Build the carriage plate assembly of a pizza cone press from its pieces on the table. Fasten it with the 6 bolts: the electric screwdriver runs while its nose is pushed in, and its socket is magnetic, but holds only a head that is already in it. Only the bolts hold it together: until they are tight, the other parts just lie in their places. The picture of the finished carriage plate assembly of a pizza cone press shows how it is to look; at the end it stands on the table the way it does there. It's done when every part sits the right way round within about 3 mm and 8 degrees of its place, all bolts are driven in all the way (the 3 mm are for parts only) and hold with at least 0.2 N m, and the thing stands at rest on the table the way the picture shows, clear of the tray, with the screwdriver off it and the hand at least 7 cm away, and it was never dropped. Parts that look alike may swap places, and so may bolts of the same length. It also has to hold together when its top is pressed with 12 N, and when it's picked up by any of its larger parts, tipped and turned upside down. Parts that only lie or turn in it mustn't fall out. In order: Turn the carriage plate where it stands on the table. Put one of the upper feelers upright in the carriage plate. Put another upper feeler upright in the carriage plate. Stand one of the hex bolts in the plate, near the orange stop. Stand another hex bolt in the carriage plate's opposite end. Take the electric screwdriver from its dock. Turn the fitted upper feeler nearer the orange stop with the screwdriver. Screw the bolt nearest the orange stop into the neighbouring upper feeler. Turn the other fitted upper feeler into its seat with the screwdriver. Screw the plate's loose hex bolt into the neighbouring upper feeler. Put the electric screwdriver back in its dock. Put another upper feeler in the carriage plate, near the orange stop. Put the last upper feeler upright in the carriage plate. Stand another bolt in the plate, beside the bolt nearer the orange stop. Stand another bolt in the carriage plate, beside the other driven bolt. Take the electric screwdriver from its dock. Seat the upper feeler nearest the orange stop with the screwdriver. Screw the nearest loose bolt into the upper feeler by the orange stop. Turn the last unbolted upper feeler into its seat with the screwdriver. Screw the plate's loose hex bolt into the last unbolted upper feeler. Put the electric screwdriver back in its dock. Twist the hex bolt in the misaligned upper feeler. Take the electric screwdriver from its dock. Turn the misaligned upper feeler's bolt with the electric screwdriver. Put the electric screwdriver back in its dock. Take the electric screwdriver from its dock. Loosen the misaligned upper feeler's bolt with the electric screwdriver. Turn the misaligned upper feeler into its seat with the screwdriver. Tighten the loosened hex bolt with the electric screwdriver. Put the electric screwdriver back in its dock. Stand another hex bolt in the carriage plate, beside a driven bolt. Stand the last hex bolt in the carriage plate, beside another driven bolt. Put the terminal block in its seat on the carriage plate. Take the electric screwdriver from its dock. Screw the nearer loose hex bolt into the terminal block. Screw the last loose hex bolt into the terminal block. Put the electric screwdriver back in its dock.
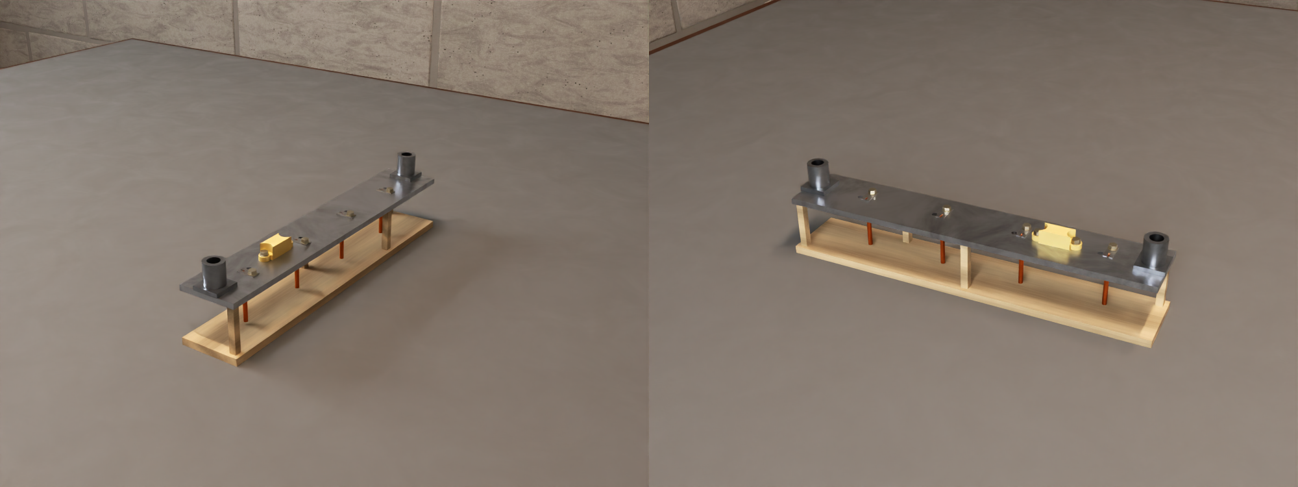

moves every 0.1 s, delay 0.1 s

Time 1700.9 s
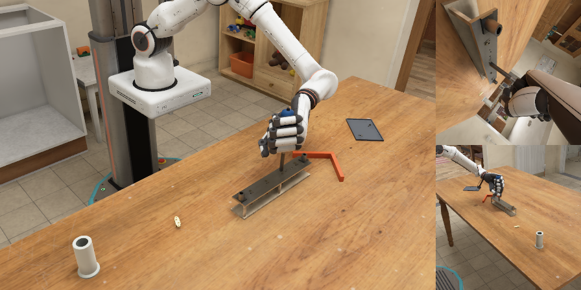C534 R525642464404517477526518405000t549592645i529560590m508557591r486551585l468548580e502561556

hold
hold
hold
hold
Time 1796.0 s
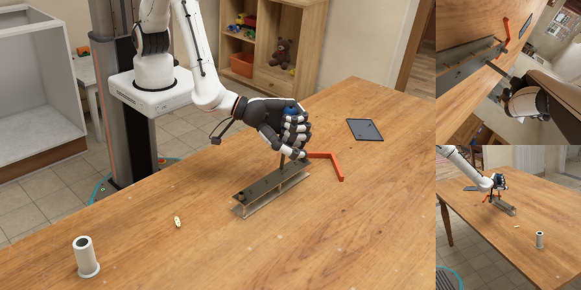C534 R557638450552518416582515555000t550592645i529559590m508555593r487550586l469548582e464541545

R493498499500514500500
R493499500501514500500
R493498500501514500500
R492498500500514501500
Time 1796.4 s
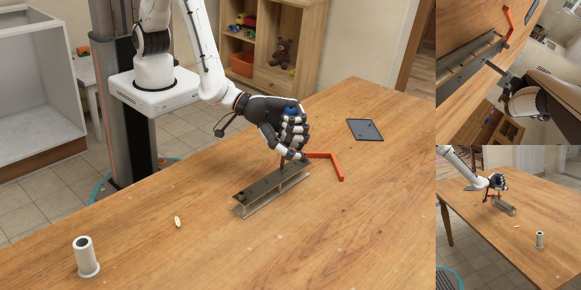C534 R553638448534518408592514536000t550592645i529559590m508555593r487550586l469548582e465538550

R492498500500514501500m500510493
R492497500501514500500
R491498501501514500500
R491498501500514500500
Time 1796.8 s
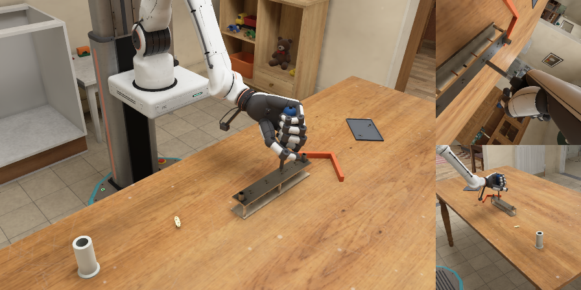C534 R549638447514518403597515516000t550592645i529559590m508555593r487550586l469548582e467537555

R492498501500514500500
R492498501500514500500
R492497502500514500500
R493498503501514499500
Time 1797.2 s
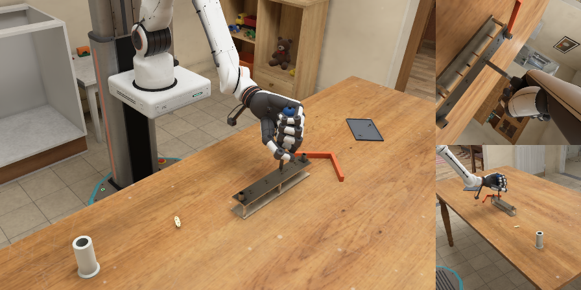C534 R544638447496518402599515498000t550592645i529559590m508555593r487550586l469548582e470536558

R493498504501515499500m499510493r498509494
R493497504500515500500
R493497504500514500500
R493496504500515500500l500507492
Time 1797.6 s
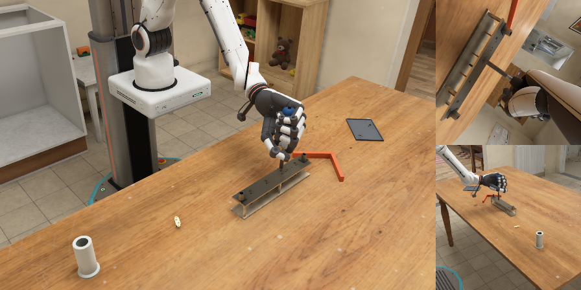C534 R540638448473519406596515475000t550592645i529559590m507555593r486550586l469548582e474536561

R493496504500515500500
R493497504500514500500
R494497504500514500500r499509493
R494497505500515500500
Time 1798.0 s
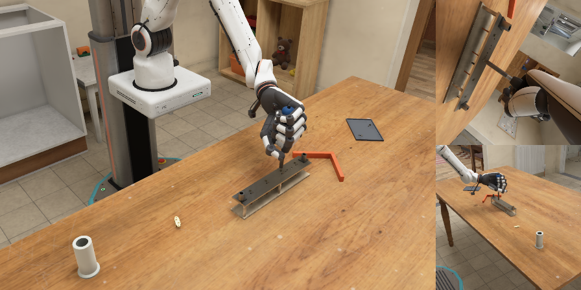C534 R535638450454519413589515456000t550592645i529559590m507555593r486550586l469548582e478538562

R494497505500515500500l500507491
R495498506500514499500
R495497506500515499500
R495498506500515500500
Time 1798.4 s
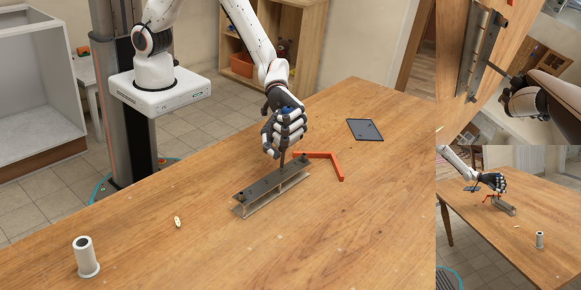C534 R532638453437519425577515438000t550592645i529559590m507555593r486550586l469548582e484541563

R495498506500514500500
R496498507500514500500i501507493m500510493
R496496507500515500500
R496497506500515500500
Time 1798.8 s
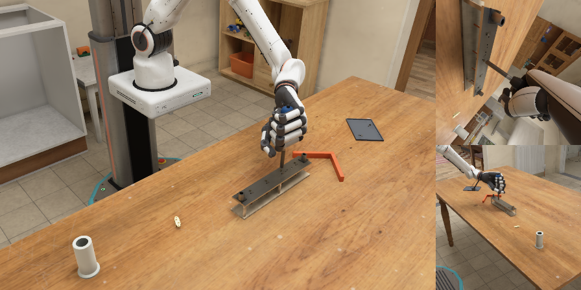C534 R529638456422519440562515423000t550592645i529559590m508555593r486550586l469548581e489545562

R497498506500515500500t499501499
R497498506499514500500
R498498507499514500500
R498498507500515499500
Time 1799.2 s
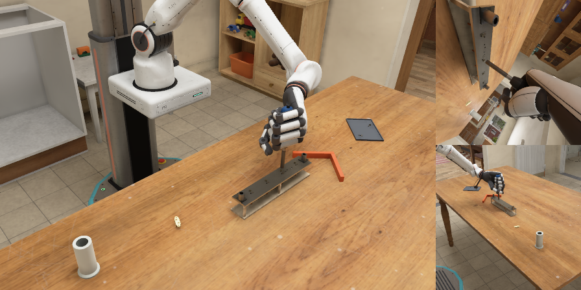C534 R526638460411519458545515412000t549592645i530559590m508555592r486550586l469548581e495551560

R498499507500515499500l499507492
R498498507500514500500
R499498507500514500500
R499497507500514500500
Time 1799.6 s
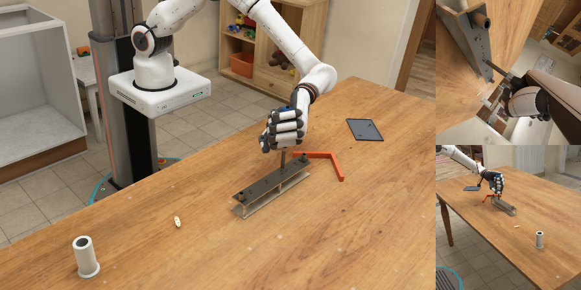C534 R525638464404520478525516405000t549592645i530559590m508555592r486550586l469548582e500557557

R498498507500513500500
R499498506499511500500i500507493m500510494
R500498503499507500500
R500498501500504500500l500507491
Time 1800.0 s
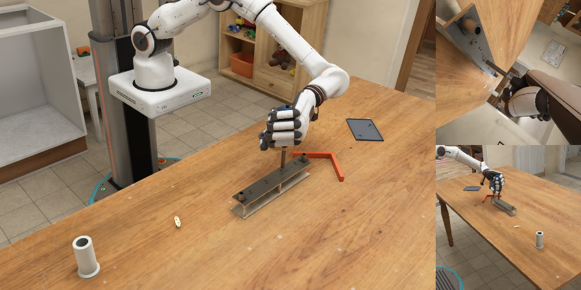C534 R525638468402520493510516402000t549592645i529559590m508555592r486550586l469548582e504565554

hold
hold
Rr499510494
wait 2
Ri500506492
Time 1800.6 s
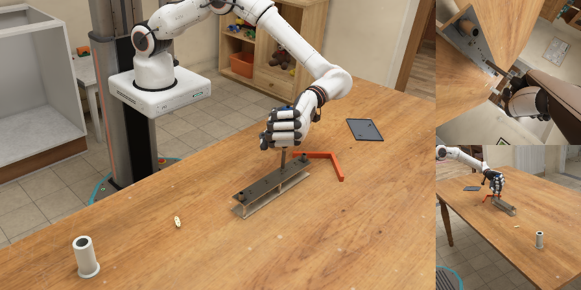C534 R525638468402519497506516401000t549592645i529559590m508555593r486551586l469548581e505567553

hold
hold
Rl499507491
Rr499509493
Rm499510493
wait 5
Rl500507491
Rm500510494
hold
hold
hold
R498500500
R498501500499500500500
R498501500
R498501500500500500500
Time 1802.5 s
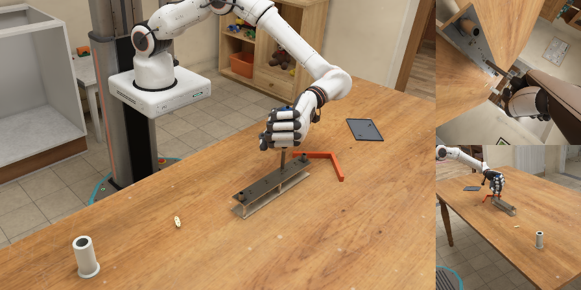C534 R524638468402518497506515401000t549592645i529559590m508555592r486550585l469548581e506567553

R498500500500500500500i500507493r499510494
hold
hold
hold
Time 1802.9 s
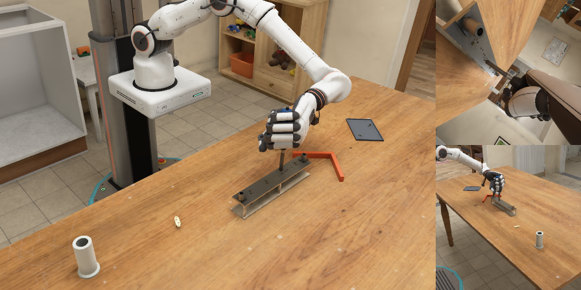C534 R524639468401517497506515401000t549592645i529559590m508555593r487551586l469548581e506568553

Rm499510494
hold
R498499500
hold
R499500500
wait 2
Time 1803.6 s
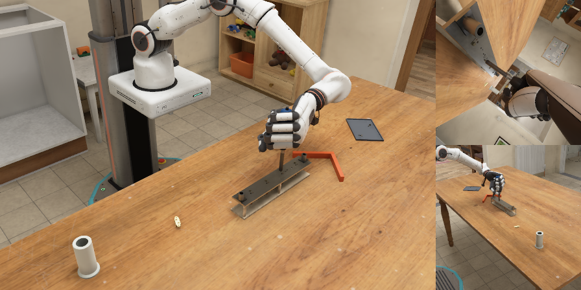C534 R524639468401517497506515401000t549592645i529559590m507555593r486551586l469548581e506568553

R499500501
hold
hold
Rm500510494
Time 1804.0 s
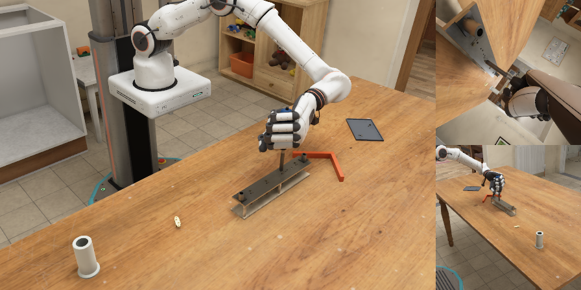C534 R524639468402518497506515401000t549592645i529559590m507555593r486551586l469548581e506568553

Rr498509493
R498499501l499507491
hold
R498499500
